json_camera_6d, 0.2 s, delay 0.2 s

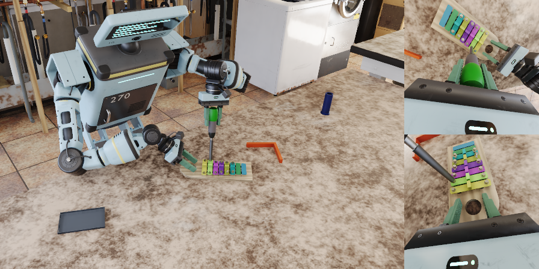R -35 120 1495, 76 58 31, -5 52 -85, 48. L 41 -48 1475, -4 95 32, -95 6 -32, 38. Base. Camera 915, 3 -85 -53
{"right": {"position": [-0.035, 0.120, 1.495], "rotation": [0.652, -0.628, -0.424, -0.050, 0.523, -0.851], "gripper": 0.048}, "left": {"position": [0.041, -0.048, 1.475], "rotation": [0.319, 0.316, -0.894, -0.947, 0.062, -0.316], "gripper": 0.038}, "base": [0.000, 0.000, 0.000]}

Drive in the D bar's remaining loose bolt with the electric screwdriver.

{"right": {"position": [-0.035, 0.124, 1.498], "rotation": [0.661, -0.621, -0.421, -0.051, 0.523, -0.851], "gripper": 0.048}, "left": {"position": [0.041, -0.054, 1.470], "rotation": [0.319, 0.341, -0.884, -0.947, 0.068, -0.315], "gripper": 0.028}, "base": [0.000, 0.000, 0.000]}
